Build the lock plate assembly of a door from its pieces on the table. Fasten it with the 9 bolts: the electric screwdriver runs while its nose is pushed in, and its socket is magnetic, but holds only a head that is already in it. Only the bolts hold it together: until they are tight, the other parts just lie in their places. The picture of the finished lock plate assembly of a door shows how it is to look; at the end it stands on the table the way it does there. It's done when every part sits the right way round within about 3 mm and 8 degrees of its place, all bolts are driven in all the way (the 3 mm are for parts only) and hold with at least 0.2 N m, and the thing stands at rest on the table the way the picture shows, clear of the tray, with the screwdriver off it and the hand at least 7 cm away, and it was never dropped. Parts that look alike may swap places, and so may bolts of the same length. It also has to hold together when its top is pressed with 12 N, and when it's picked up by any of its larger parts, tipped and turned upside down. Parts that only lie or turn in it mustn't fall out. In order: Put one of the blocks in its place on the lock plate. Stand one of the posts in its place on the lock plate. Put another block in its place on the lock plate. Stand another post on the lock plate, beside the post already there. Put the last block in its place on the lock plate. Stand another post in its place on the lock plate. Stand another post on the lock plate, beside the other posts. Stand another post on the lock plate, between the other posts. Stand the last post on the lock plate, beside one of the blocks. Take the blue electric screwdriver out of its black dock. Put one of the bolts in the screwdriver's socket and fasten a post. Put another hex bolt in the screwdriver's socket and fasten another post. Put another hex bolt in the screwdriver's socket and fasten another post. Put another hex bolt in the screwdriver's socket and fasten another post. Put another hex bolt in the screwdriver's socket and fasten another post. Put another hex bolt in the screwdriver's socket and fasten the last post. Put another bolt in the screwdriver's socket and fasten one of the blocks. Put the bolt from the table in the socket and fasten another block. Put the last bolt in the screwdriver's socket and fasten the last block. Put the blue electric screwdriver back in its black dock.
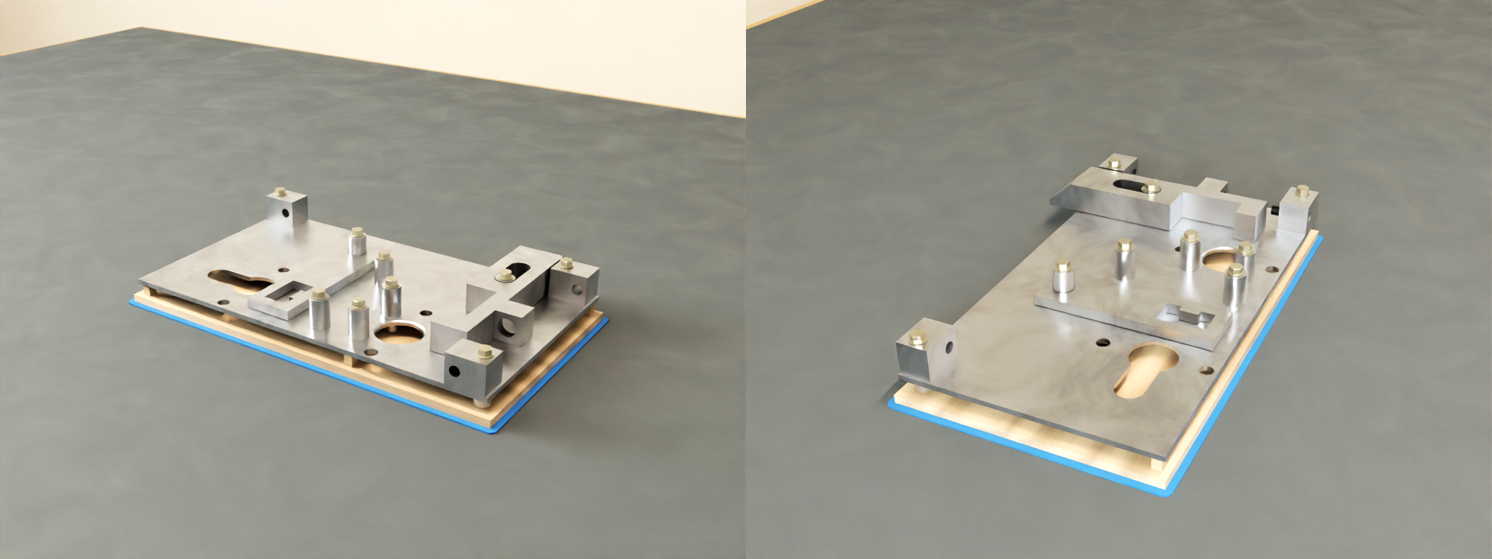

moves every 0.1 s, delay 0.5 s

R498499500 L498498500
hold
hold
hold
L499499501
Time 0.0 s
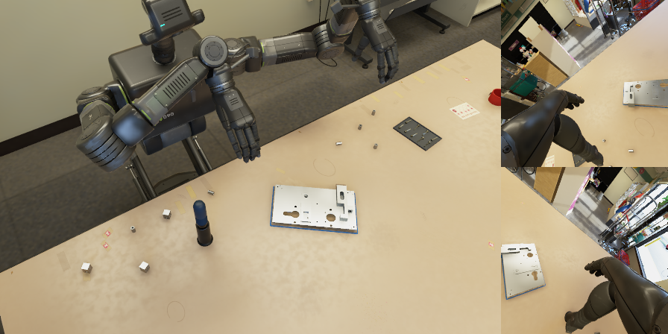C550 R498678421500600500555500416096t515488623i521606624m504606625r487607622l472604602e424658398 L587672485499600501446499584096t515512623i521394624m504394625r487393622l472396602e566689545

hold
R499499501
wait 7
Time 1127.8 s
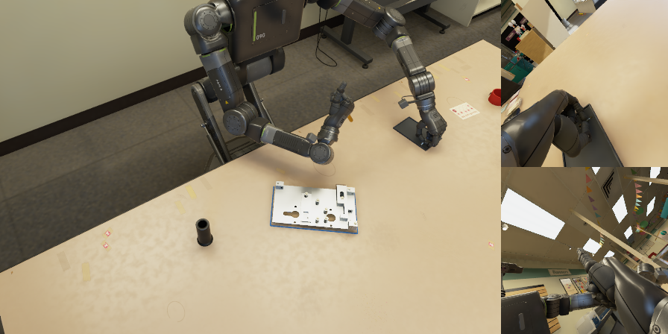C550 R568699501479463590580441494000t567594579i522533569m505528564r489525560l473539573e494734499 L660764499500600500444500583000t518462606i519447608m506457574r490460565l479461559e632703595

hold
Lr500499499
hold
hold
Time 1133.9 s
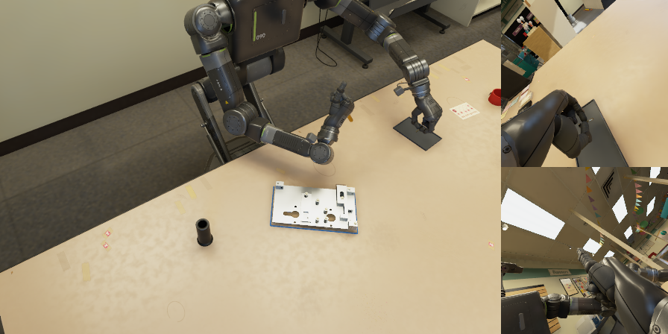C550 R568699501479463590580441494000t567594579i522533569m505528564r489525560l473539573e494734499 L653753509500600500436500577000t518462606i519448608m506457569r490458561l479460555e627710608

L479501529501481501500
L481504526501481500500
L483510523501482500500
L487515518501484500500
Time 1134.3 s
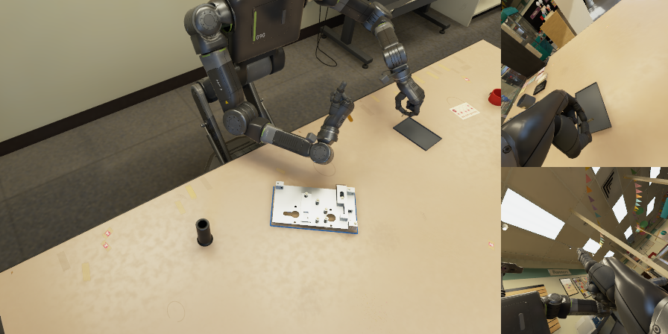C550 R568699501479463590580441494000t567594579i522533569m505528564r489525560l473539573e494734499 L641749525500600500420500560000t518462606i519448608m506457569r490458561l479460555e625708620

L491521512501488500500
L495521505500494500500
L498519502
L499513501501499500500
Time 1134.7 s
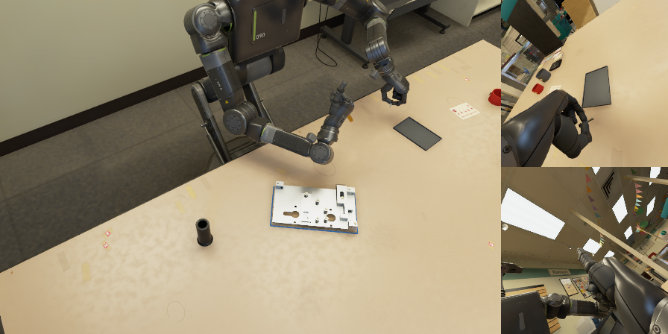C550 R568699501479463590580441494000t567594579i522533569m505528564r489525560l473539573e494733499 L633750537500600500407500536000t518462606i519448608m506457569r490458561l479460555e623710624

hold
L499500499500500500500
hold
hold
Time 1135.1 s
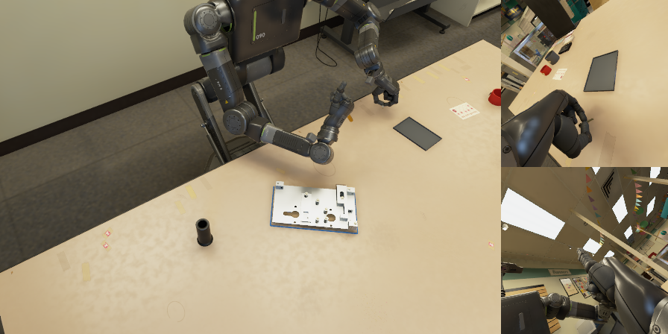C550 R568699501479463590580441494000t567594579i522533569m505528564r489525560l473539573e494733499 L630757541500600500402500522000t518462606i519448608m506457569r490458561l479460555e619714625

hold
Li501502499
L500502500
L500505499
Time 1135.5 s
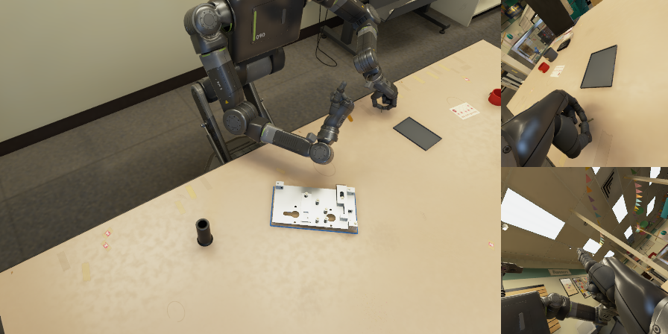C550 R568699501478463590580441494000t567594579i522533569m505528564r489525560l473539573e494733499 L630761541499600500402499521000t518462606i519448608m506457569r490458561l479460555e618715625

L499506499i500502499
L498504499
L499502500t500499500i500501500
Lt500501500i500499500
Lt500502500i500498500
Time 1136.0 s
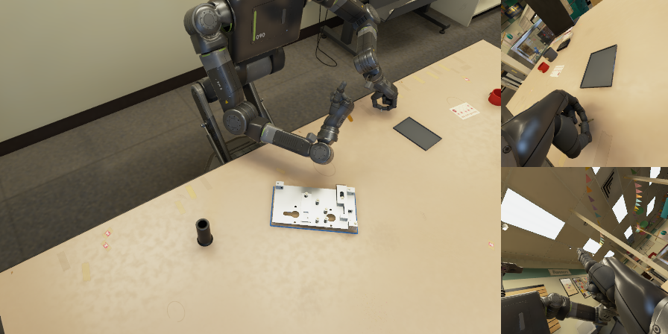C550 R568699501479463590580441494000t567594579i522533569m505528564r489525560l473539573e494733499 L630762541499600501402499521000t518462606i520448608m506456569r490458561l479460555e618715625

Lt500503500i500497500
Lt500505500i499492500m500500502r500500501l500500501
Lt500505501i499492500m500500503r500500502l500500502
Lt500502500m500500504
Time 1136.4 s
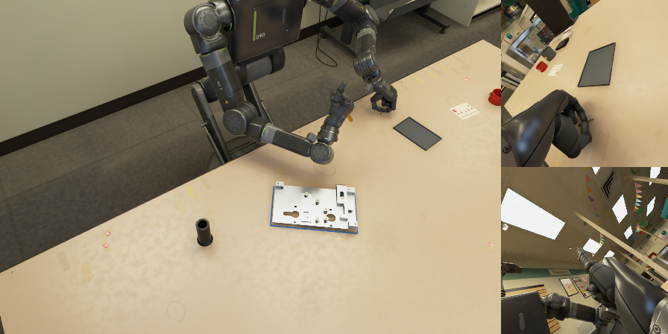C550 R568699501479463590580441494000t567594579i522533569m505528564r489525560l473539573e494733499 L630764541499600500402499521000t518463606i520448608m506456569r490458561l479460555e618716625

Li499497500r500500502l500500502
Lm500500502
L499498500r500500502
L499494500r500501501l500501501
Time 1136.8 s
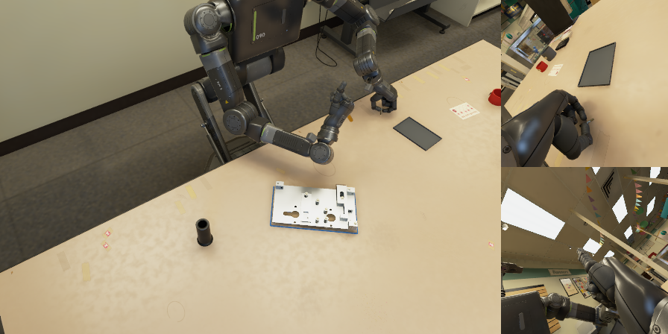C550 R568699501479463590580441494000t567594579i522533569m505528564r489525560l473539573e494733499 L630764541499600500402499521003t517467606i519441608m506457571r490459562l479460556e618716625

L499489500
L499486503r500501501e506492503
L499486506l500500501
L501487509
L501489511
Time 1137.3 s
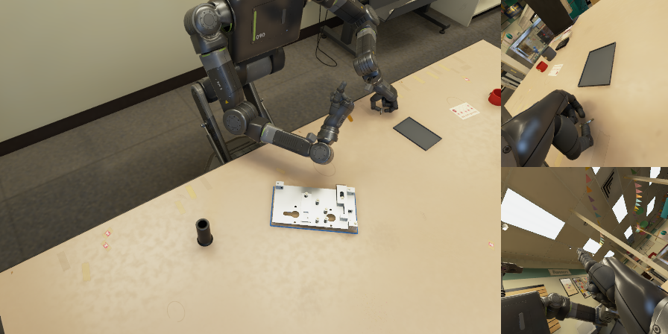C550 R568699501479463590580441494000t567594579i522533569m505528564r489525560l473539573e494733499 L630764541499600500402499521005t517467606i518438608m506457574r490459565l479460558e618716625

L502492512
L501494510
hold
L499498501
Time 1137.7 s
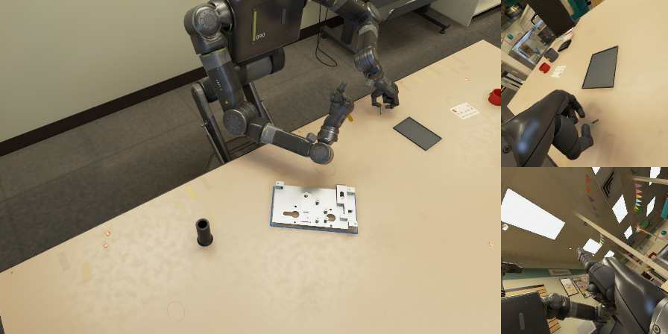C550 R568699501478463590580441494000t567594579i522533569m505528564r489525560l473539573e494733499 L630759542499600500402499521005t517467606i518438608m506457574r490460566l479461559e619714626

hold
hold
hold
hold
